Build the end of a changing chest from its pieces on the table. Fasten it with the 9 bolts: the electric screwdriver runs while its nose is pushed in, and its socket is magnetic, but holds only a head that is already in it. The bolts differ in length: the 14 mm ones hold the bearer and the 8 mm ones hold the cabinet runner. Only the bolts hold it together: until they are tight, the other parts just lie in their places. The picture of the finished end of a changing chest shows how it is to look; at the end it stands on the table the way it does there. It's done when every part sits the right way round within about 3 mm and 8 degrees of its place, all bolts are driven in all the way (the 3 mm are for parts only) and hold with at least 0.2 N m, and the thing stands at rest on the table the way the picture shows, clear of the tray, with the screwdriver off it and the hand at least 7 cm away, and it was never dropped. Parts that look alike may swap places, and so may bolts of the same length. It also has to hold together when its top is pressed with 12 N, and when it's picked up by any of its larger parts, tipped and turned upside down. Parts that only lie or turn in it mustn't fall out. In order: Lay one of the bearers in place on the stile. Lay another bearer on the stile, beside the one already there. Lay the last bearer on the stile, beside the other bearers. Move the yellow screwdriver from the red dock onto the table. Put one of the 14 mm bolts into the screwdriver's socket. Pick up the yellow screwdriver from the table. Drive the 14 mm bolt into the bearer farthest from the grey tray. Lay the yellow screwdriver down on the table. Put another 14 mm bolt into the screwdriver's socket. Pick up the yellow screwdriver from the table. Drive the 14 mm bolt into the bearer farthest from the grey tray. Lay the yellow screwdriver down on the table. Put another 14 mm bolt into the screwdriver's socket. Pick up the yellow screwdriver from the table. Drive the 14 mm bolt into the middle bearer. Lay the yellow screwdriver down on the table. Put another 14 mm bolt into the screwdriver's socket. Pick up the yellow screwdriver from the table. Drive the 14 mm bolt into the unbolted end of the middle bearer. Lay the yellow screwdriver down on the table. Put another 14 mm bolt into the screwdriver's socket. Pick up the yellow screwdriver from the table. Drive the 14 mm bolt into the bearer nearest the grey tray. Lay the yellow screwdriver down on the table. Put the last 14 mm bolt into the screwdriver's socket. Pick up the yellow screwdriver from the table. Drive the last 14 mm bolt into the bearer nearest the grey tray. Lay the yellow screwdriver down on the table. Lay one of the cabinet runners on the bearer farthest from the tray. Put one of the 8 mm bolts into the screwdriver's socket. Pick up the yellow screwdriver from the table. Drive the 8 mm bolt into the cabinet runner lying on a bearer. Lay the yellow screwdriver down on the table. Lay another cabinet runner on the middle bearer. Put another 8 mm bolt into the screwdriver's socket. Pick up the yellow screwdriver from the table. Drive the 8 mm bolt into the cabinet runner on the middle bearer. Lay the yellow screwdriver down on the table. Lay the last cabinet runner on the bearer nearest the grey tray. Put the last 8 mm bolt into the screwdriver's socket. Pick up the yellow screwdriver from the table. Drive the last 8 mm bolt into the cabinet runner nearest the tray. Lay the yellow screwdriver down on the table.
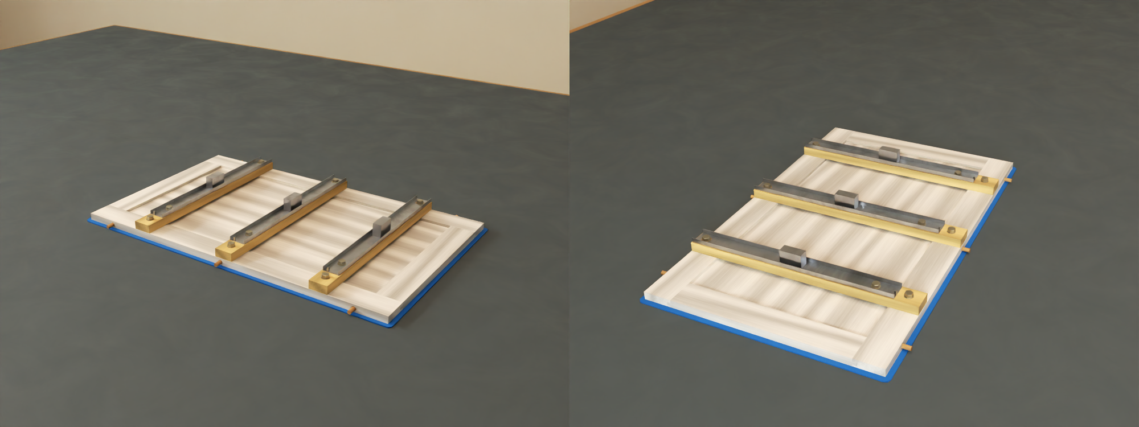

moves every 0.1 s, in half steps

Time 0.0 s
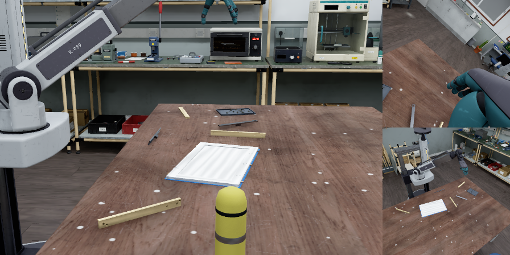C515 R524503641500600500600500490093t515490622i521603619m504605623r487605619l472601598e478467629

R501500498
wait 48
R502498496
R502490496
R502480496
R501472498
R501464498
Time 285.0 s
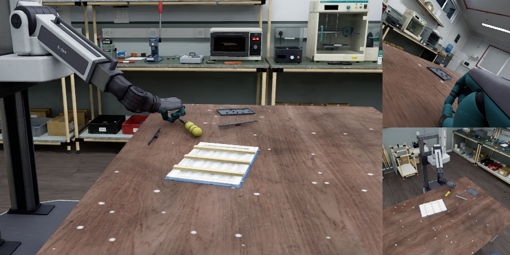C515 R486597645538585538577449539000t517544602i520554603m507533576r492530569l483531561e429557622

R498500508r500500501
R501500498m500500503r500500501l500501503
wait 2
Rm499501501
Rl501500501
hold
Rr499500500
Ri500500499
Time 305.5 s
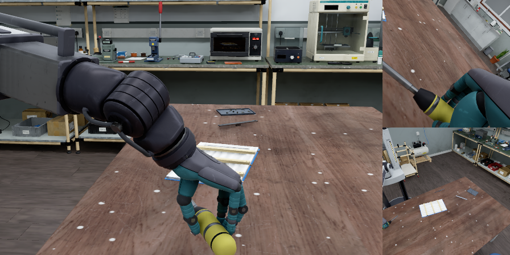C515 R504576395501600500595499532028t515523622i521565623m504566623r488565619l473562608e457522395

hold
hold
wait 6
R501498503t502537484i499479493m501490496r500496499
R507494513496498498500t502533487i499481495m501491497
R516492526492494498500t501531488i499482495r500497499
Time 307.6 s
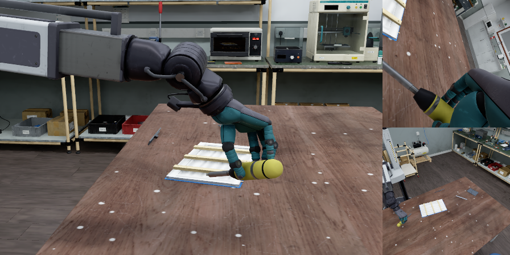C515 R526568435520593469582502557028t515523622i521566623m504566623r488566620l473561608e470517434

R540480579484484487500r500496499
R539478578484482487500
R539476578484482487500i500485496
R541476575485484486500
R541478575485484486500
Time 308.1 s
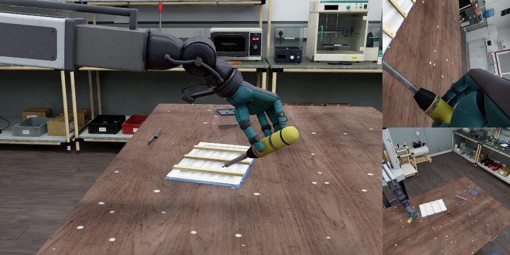C515 R537562456536584459573502569028t515523622i521566623m504566623r487565619l473561608e476515453

R540478576485484486500
R540478576485484486500
R538482575488484485500
R536494570489486486500
R533504562489486486500
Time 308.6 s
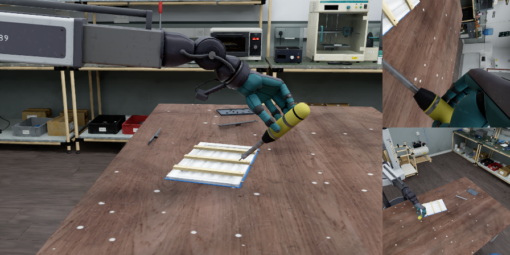C515 R547558474551573455564503577028t515523622i521566623m504566623r487565619l473561608e481515470

R524510546492490489500
R515510528496494494500
hold
R502500501500498500500
hold
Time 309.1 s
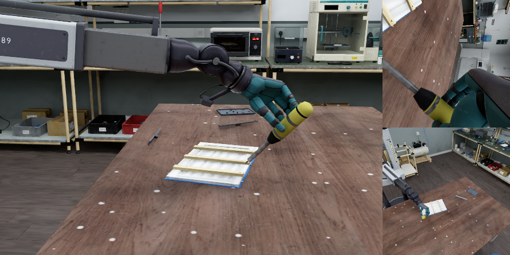C515 R551560482557568455560503580028t515523622i521566623m504566623r487565619l473561608e484519476

hold
hold
hold
hold
hold
hold
Rm500492497
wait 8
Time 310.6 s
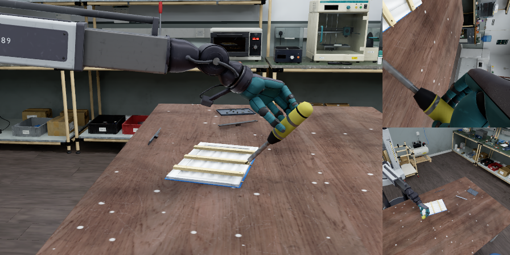C515 R551560482557569455559503580028t515523622i521566623m504566623r487565619l473561608e484519476

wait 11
Rr501496499
hold
hold
Rr500497499
hold
hold
hold
hold
hold
R496502500
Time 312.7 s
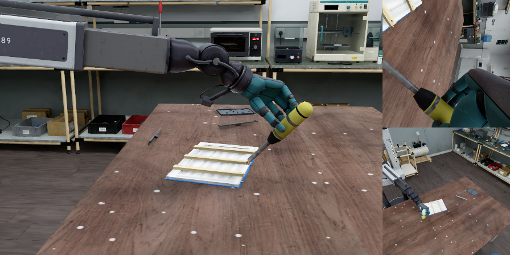C515 R551560482557569455559503580028t516523622i521566623m504566623r488565619l473561608e484519476

R493508501498500499500
R491516504499500497500
R489518503499500497500
R489516503
R492510503498500499500
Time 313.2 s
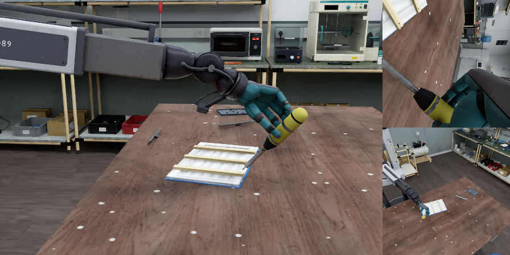C515 R549564483558567454560503580028t516523622i521566623m504566623r488565619l473561608e481523477

hold
hold
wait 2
Rt499524492
hold
hold
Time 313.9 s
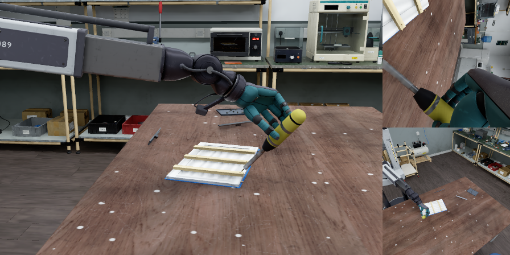C515 R548565483559567454560503580028t515523622i521566623m504566623r488565619l473561608e480523478

hold
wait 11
R498500499
R496500500
R495500502
R496500500
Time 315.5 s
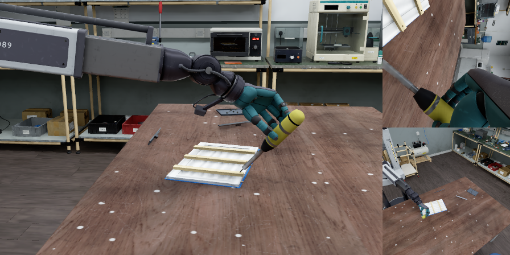C515 R548565483559567454560503580028t515523622i521566623m504566623r488565619l473561608e480524478

R498502499
R501502498
R503500499
R502500501
hold
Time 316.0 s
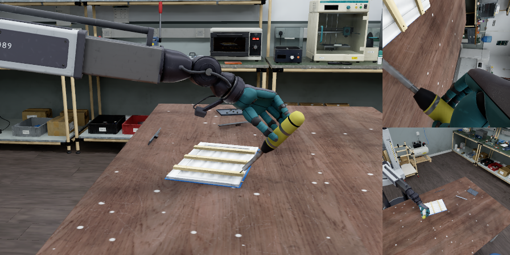C515 R548566484558567454560503580028t515523622i521566623m504566623r488565619l473561608e480524478

hold
hold
R500498496
R498498495
hold
hold
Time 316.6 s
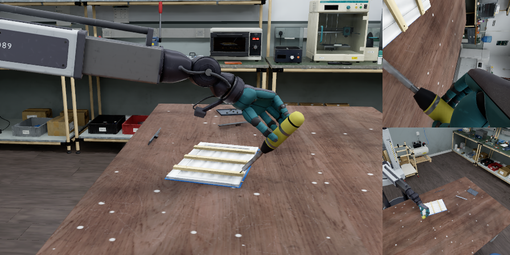C515 R548566483559567454560503580028t515523622i521566623m504566623r488565619l473561608e480525478

R503500499
Rr501497499
R500498500
hold
hold
Rr500498499
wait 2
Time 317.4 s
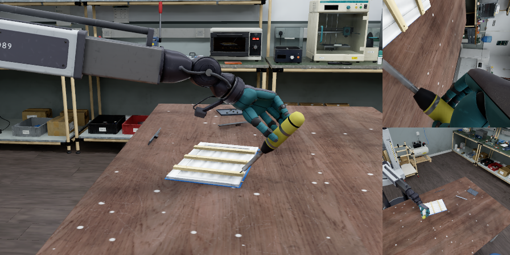C515 R548566484558567454560503580028t515523622i521566623m504566623r488566619l473561608e480525478

hold
Rr500498500
hold
hold
Rr500497499
hold
hold
Rm501492497
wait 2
R498498499499500497500
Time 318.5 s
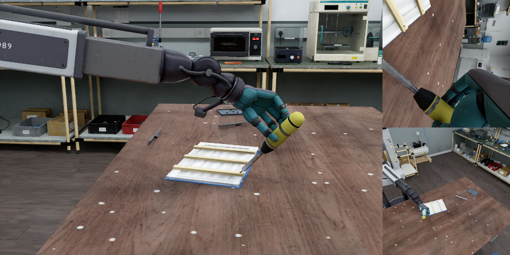C515 R548566484559567454560503580028t515523622i521566623m504566623r488566619l473561608e480525478

R495494502496500494500
R488492505494500490500t500524492
R484488510489500486500
R480486512487500482500
R476484517483500480500r500498500
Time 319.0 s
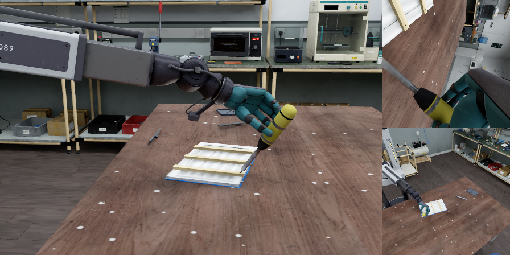C515 R545564486565557449560503580028t515523622i521566623m504566623r488566619l473561608e473527482

R471484521481500477500
R469484522481500477500
R466486523479500476500r500497499
R466490523480500474500r501496499
R468494524480500474500
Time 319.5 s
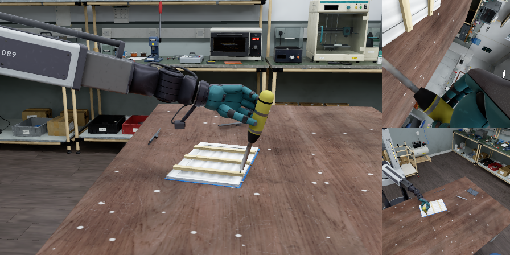C515 R536559492576528441560504580028t515523622i521566623m504566623r488565619l473561608e461533490

R469496525479500476500r500497499
R470498523481500477500
R472498519482500477500
R477498518485498481500
R482500513488500485500
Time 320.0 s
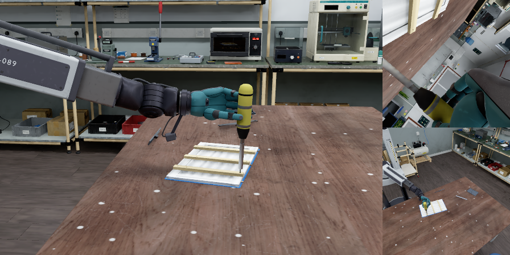C515 R528558498579503439561504579028t516523622i521566623m504566623r488565619l473561608e451542497

R487502509490500488500
R494500504
R498498499
hold
hold
Rr501498500
hold
hold
Rr500497499
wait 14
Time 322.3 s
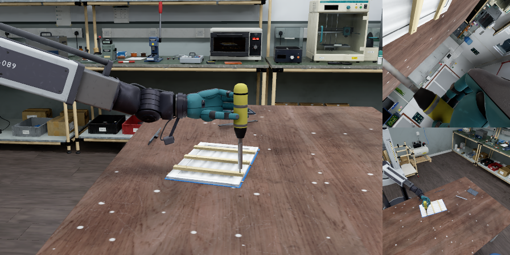C515 R527558500579498439561504579028t516523622i521566623m504566623r488565619l473561608e449544498

R501502498
R501504498
R501504498
R501504498
hold
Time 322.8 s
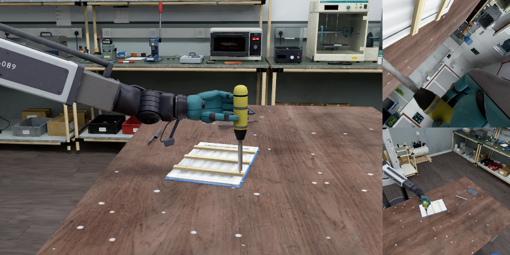C515 R527559500579498439561504579028t516523622i521566623m504566623r488565619l473561608e449545498

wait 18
Rt500524492
R501500498t502533487i499481495m500489496r500496499
R501504498t503538483i499478493m500487494
R501506498t503540483i499476493m500486495r500495499l500498500
R501506498m500486494
R501506498500500500500t503539482
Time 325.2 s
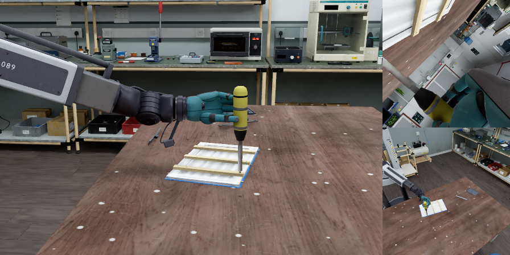C515 R527560500579498439561504579027t516523622i522566623m504565623r488565619l472560608e449546498

Rt503540482
Rr501495499
R504504497
hold
Ri498476493r500494498
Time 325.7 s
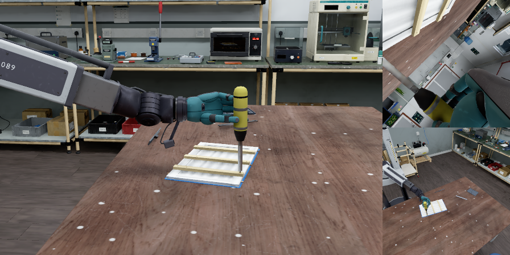C515 R527560500579498439561504579027t515523622i522565623m503565623r488565620l472559608e450547498

R501506498
hold
Rr501495499
Rm502487495r501496499
hold
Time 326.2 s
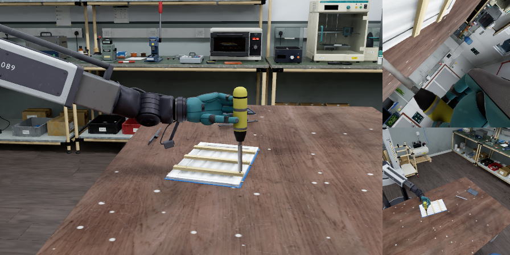C515 R527560500579498439561504579027t515522623i521565623m503564623r488564620l473559608e449547499

Rr500495499
R502506496
hold
Rt504541481
Rr501494498
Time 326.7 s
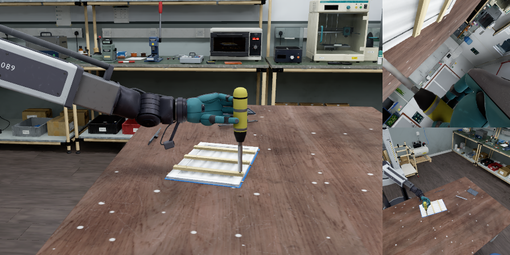C515 R527561500579498439561504579027t515522623i521565623m504564623r488564620l473559608e449547498

hold
hold
R503506499m500488495r500495498
Ri499478493
hold
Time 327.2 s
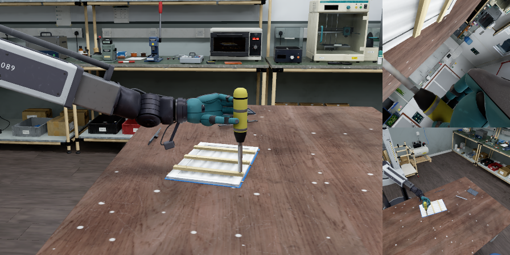C515 R527561500579498439561504579027t515522623i521565623m504564623r488564619l473559608e450547499

hold
Ri500477493r501495499
hold
R502506496
Rm501487495
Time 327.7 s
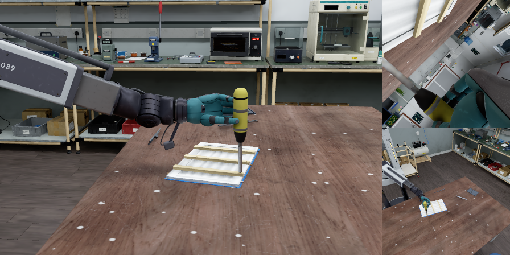C515 R527561500579498439561504579027t515523622i521565623m504565623r488564620l473559608e450547498

R501504498r500494498
hold
hold
hold
hold
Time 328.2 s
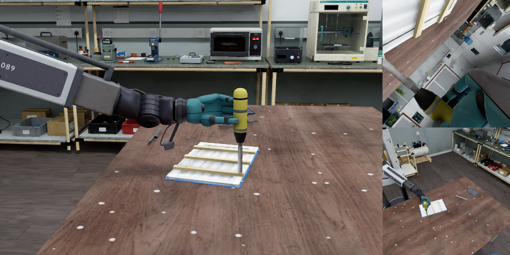C515 R527561500579498439561504579027t515523622i521565623m504565623r488564620l473559608e449547498

hold
hold
hold
R504506497
hold
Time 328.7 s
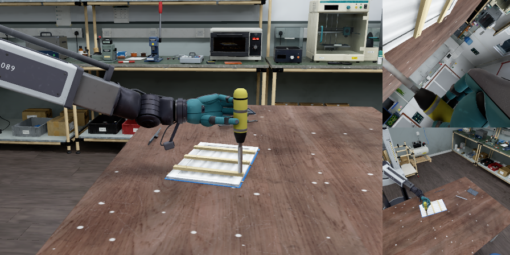C515 R527561500579498439561504579027t515523622i521565623m504565623r488564620l473559608e450548499

R501504498
R501504498
hold
hold
hold
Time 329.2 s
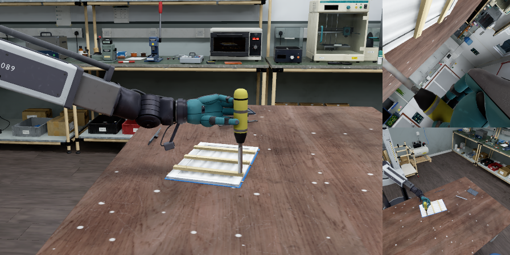C515 R527561500579498439561504579028t515522623i521565623m504565623r488564619l473559608e450548498

Rt505541481r501496499
Rr501495498
hold
Rt504537484i499479494m500488495
R502500496t504534486i499481495m500489496r500496499
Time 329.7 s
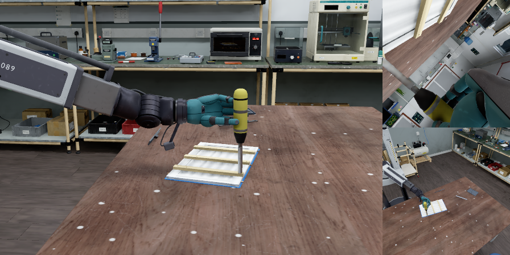C515 R527561500579498439561504579028t515523622i521565623m504565623r488564619l473559608e450548498

R505498496502500501500t503532487i500482495m500490496r500497499
R508496493503500504500t503531488
R514494489506500510500t503530489i500483496
R523494481513500518500t503529490m501490497
R529496474519500523500t502528490i499483496r500497499
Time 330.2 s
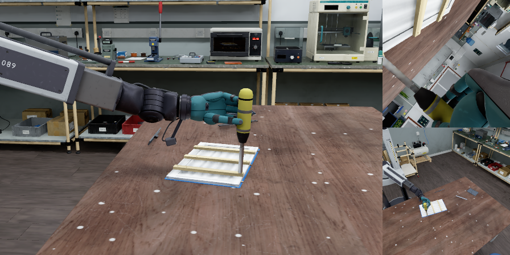C515 R530561497579507439561505579028t516522622i521566623m503565623r488565619l473559608e452543496

R532496473521500524500i499484496m501491496
R532500472521500524500i499485496m501491496
R532502472520500526500t501528491r500498500
R531502475519500523500
R526500480517500520500t501527491
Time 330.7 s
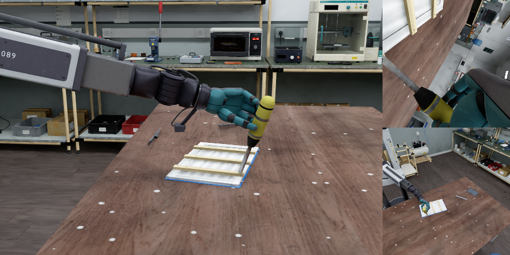C515 R537562491574534442560505580028t516522622i520566623m504565623r488565619l473559608e462533489

R519494485513500514500r500497499
R510486494
R503480499t500527491
R500478500t499527491
R499482497
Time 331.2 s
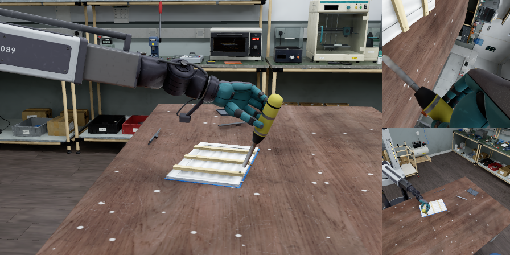C515 R540560489571543445560503580028t517523622i520566623m504565623r488564619l473559608e466528487

R499488497
hold
R501498498t498526491
hold
R501500498499500502500
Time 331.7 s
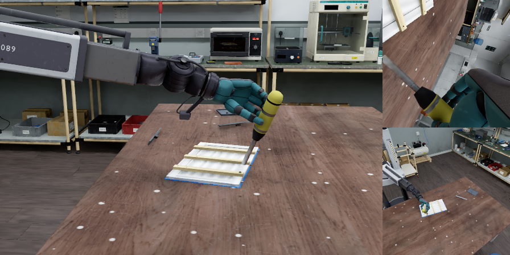C515 R540558489571543445560503580028t517523622i520566623m504565623r488564619l473559608e466527487

hold
R500496500r501498500
R497490505502500501500
R495482515504502505500
R489470535507504508500r500497499
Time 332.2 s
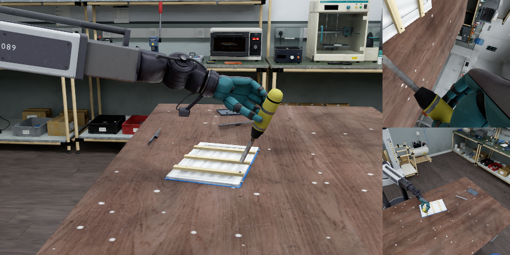C515 R539556491570545445560504580028t516523622i520566623m504565623r488564620l473559608e466525488

R484462553510506512500t498526491
R480470566512508513500
R478486574512510515500
R476502578514510516500
R475510579516510517500
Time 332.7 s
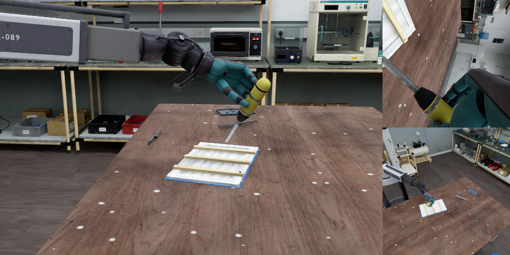C515 R534552509559559445566504575028t515523622i520566623m504565623r488564619l473559608e465516504

R476514582516510517500
R475516584519508516500
R476516582519508516500i501484497
R474518581517510515500
R476518582517510515500
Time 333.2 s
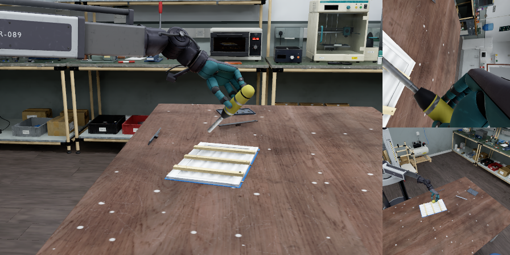C515 R526557532545575451572503570028t515522622i521565623m504565623r488565619l473559608e465514522

R476518582519510516500t499527491i499486497m500491497r500497499
R476518582519508516500m500492497
R476520582520508514500
R476520582518510514500r500498499
R475522584520510514500t501528491
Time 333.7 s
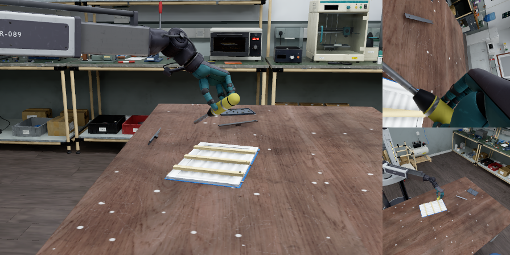C515 R520563552531586460577502564028t514522622i521565623m504565623r488565619l473559608e465515539

R476522582520510514500
R475524579520508514500
R476524578520508513500r500498500
R475526579520510513500
R475524579520510513500
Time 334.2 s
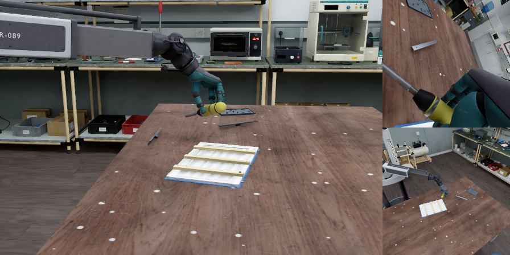C515 R512571577515596475583501556028t514522622i521565623m504565623r488565619l473559608e465519554

R475524579520510513500t502528491r500497499
R475526579521510511500
R475530579521508511500
R477538571520508510500l499500500
R478546565518508509500
